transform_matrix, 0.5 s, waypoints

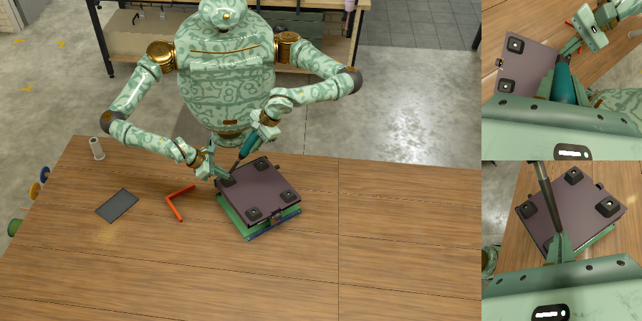R 467 -38 175, 0 72 -69, 100 0 0, 3. L 466 54 315, 0 -48 -88, -83 -49 27, 31. Base. Camera 1527 -38 1385, -68 4 -73, 9 100 -3
right matrix: -0.002 1.000 0.003 0.467 0.691 -0.001 0.723 -0.038 0.723 0.003 -0.691 0.175; gripper: 0.003
left matrix: 0.557 -0.831 0.001 0.466 -0.729 -0.489 -0.480 0.054 0.399 0.267 -0.877 0.315; gripper: 0.031
base: 0.000 0.000 0.000

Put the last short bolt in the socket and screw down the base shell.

right matrix: -0.002 1.000 0.003 0.467 0.687 0.000 0.726 -0.036 0.726 0.003 -0.687 0.178; gripper: 0.000
left matrix: 0.814 -0.581 -0.002 0.465 -0.514 -0.717 -0.472 0.053 0.273 0.385 -0.882 0.316; gripper: 0.021
